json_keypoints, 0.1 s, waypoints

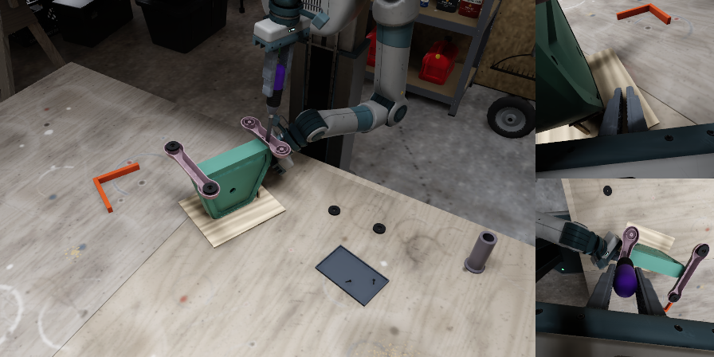R 447 127 344, 7 -8 -99, 97 -21 9, 33. L 486 27 23, 63 -54 -56, -66 -75 -1, 8. Base. Camera 1257 616 976, -61 -38 -70, -53 85 0
{"right": {"points": [439.1, 136.4, 463.1, 421.7, 132.1, 341.6, 473.2, 121.1, 346.1]}, "left": {"points": [410.4, 92.1, 90.5, 476.6, 16.6, 23.3, 494.9, 37.7, 23.5]}, "base": [0.0, 0.0, 0.000]}

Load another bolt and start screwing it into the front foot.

{"right": {"points": [436.0, 137.6, 461.9, 437.9, 129.9, 341.7, 458.5, 125.7, 344.2]}, "left": {"points": [412.0, 91.1, 70.6, 473.4, 17.3, -2.8, 492.6, 39.1, -3.0]}, "base": [0.1, 0.3, 0.000]}
